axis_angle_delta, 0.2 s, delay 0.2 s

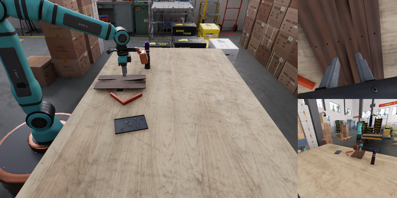R 583 90 76, 1 0 -100, 13 99 0, 33. Base. Camera 601 -898 572, 10 81 -58, 99 -14 -1

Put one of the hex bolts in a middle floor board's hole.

position: 0.0 0.0 0.0; gripper: 3.0
base: 0.0 0.0 0.0
